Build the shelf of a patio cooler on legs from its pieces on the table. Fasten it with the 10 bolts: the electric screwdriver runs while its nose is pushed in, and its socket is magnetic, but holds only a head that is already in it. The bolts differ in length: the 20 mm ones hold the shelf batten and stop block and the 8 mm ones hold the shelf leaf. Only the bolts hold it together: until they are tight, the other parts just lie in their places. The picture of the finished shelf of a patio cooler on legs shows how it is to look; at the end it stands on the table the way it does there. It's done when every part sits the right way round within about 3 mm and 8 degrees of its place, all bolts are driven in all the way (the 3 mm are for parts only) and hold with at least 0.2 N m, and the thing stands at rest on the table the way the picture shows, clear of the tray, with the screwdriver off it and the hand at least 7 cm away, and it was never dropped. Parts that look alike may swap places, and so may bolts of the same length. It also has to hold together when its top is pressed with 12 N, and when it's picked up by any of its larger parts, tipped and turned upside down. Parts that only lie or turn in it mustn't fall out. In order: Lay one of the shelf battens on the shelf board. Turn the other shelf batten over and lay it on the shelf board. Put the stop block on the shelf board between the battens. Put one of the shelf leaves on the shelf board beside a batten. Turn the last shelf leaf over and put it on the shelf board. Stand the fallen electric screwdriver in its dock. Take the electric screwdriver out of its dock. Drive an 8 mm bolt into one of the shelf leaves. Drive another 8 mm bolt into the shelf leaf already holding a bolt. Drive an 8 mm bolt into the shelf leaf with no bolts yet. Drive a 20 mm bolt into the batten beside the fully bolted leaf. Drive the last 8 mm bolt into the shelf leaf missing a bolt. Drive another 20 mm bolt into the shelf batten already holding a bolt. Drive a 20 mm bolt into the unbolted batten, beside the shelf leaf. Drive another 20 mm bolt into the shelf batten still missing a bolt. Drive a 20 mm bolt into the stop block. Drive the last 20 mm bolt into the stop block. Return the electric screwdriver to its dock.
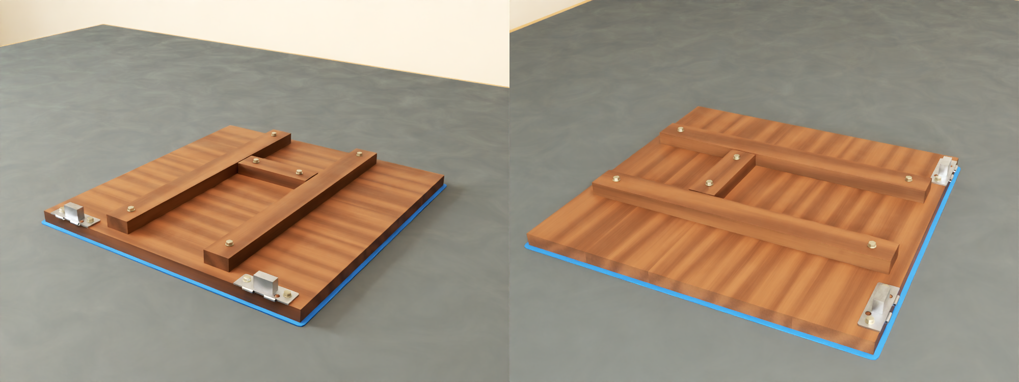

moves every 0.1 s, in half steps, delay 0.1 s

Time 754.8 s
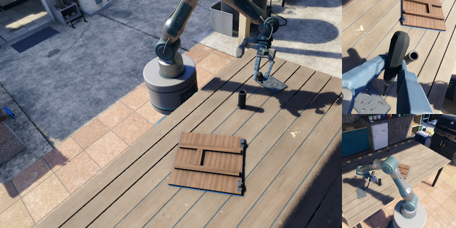C546 R577715496475584452411499545029e517609554

R501500504499500498500
hold
hold
hold
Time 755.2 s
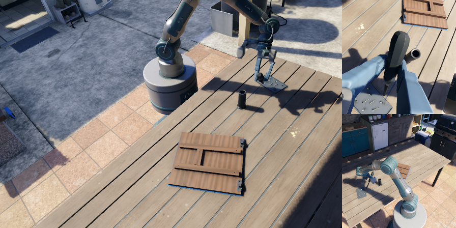C546 R578716496476584452411500545029e518610554

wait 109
R501494502
R517494507496504501500
R538494512491508505500
R558494516487510506500
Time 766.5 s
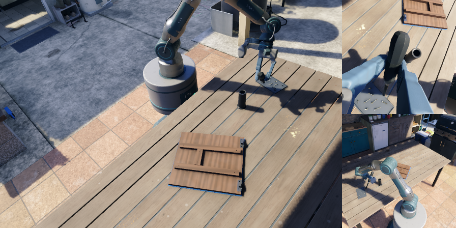C546 R580716497474583451412500547029e519611554

R572494518484512508500
R581494521482514510500
R586496522483514512500
R579494522484512510500
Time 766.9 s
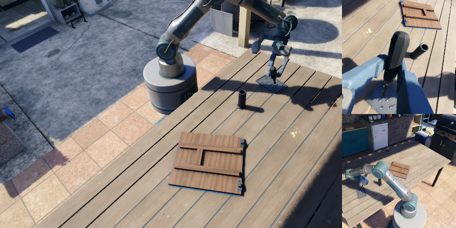C546 R596715501463575445417499555029e534622556

R565494518485510507500
R547494514487508506500
R530496509491506505500
R514496504
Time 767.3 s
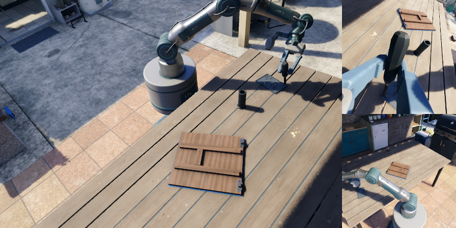C546 R610715505454567442421499561029e549639558

hold
hold
hold
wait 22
R495498504
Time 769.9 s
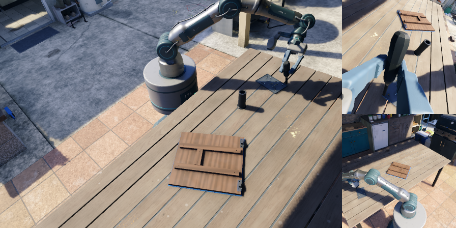C546 R611715505453566441421500562029e551642558

R493500504
R492502507
R492504507
R492506507
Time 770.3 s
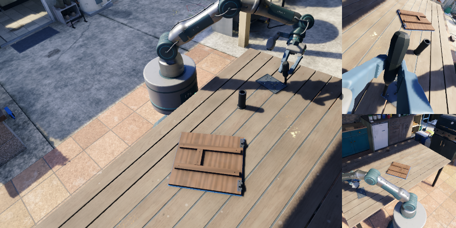C546 R610716506453566441421500562029e551641559

R493506504
R494506502
R496506501
R496506501
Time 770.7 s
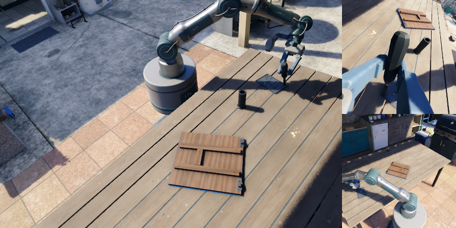C546 R609718507454566441421500562029e551641559

R496504501
R496502501
R497500499
R497500499
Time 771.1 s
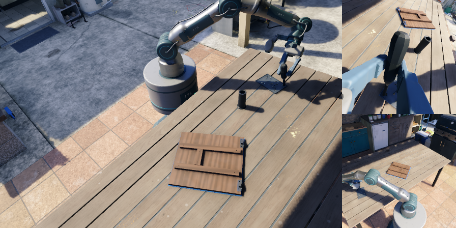C546 R609720507453566441421500562029e551641559

R498496501
hold
hold
hold
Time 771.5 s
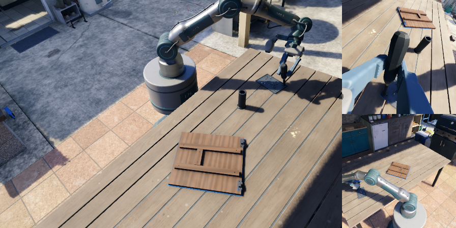C546 R609720507454567442421500562029e551642559

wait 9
R495494497
R489494498
R485494499
R483494499
R482496502
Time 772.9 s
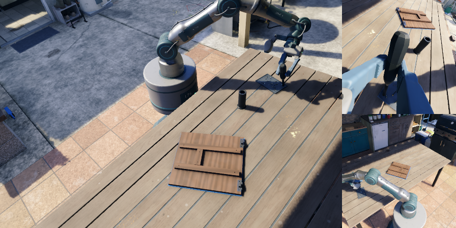C546 R607720507454566441421500562029e550640559

R484496503
R485496507
R486496509
R487496511
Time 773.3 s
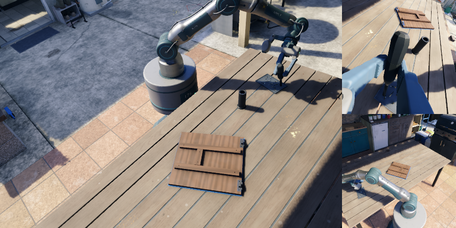C546 R604720507453566441421500562029e549638559

R491496510
R492496509
R492496509
R494496508
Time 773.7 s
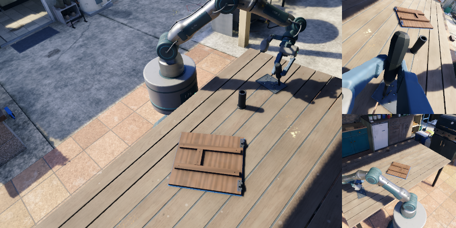C546 R603720509453566441421500562029e548636560

R496496508
R497492503
R496486499
R493480498501504497500
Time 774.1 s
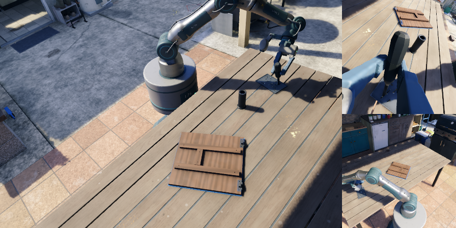C546 R602719510453566441421500562029e547635561

R491482505503508497500
R488488515503516497500
R486496522504524494500
R484502527504530494500
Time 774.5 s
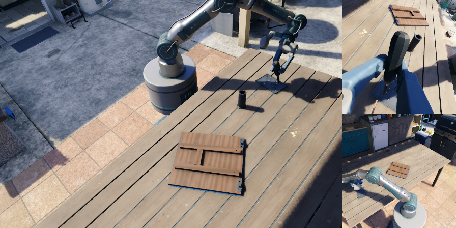C546 R601717512450568447427500568029e546634560

R481504530506534494500
R479506532506534492500
R479504530506536492500
R479502530506536492500
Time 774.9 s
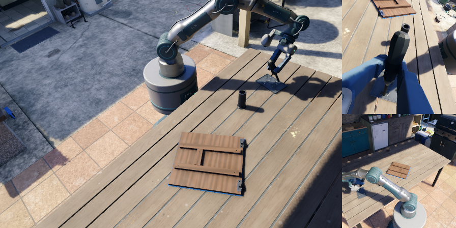C546 R597719518443573462445500584029e547636559

R482504529505536490500
R481504530505536490500
R481504530503536490500
R479504530503534490500
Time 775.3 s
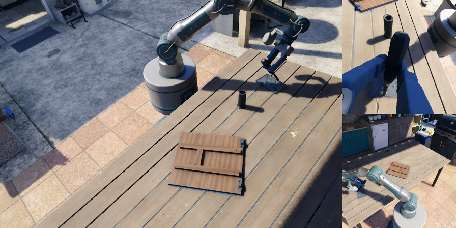C546 R594720525440577480469500595029e546635556

R479506530502534489500
R481504530502536489500
R482504529501536489500
R482504529501536489500
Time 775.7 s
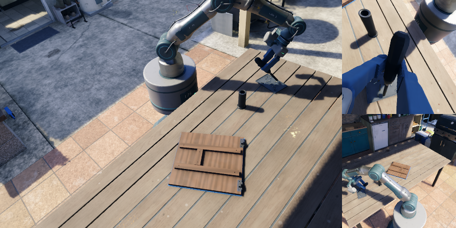C546 R590722531443582496494500600029e543631554

R481504530501536489500
R482504529501534489500
R486504526499530492500
R488502521499524492500
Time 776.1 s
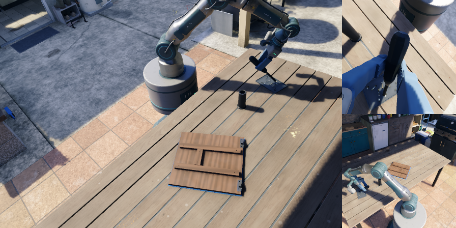C546 R587724537449586510519500598029e538626553

R492500515498518494500
R494498508499512496500
hold
hold
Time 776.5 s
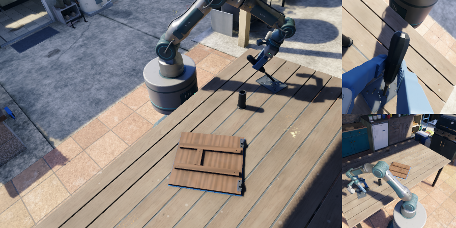C546 R586725540454587515531500595029e535623553

hold
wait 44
R500490500500502500500
R507482496501508502500
R515478495501514502500
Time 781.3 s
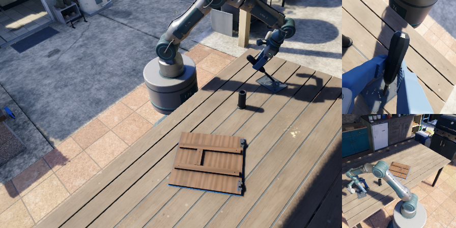C546 R586725540453587515531500595029e535623553

R520484497501522504500
R525488504502528506500
R528490507504532507500
R528490507504534505500
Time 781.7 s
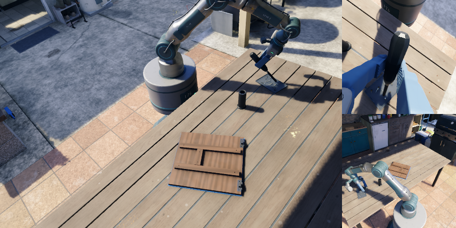C546 R590722540454586523545500589029e537627550

R525490506504534505500
R525488506506534504500
R527490506506534504500
R529490505506534504500
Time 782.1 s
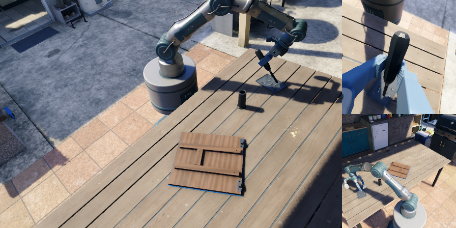C546 R597720541457582537565500576029e541631547

R530490507506534504500
R529490505506532504500
R527490506505528503500
R521492506504524501500
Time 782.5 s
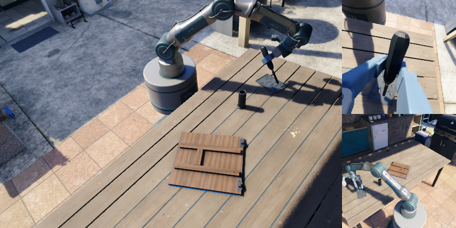C546 R604719542464579550582501558029e543635543

R514494504504518501500
R507494502503512501500
hold
hold
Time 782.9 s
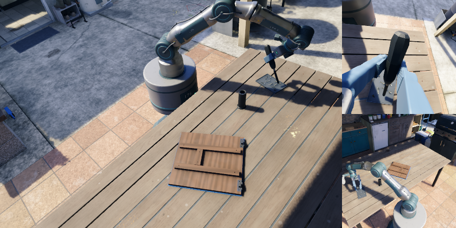C546 R607719543471577556589500546029e543637541

hold
hold
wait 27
R503498501
R505500503
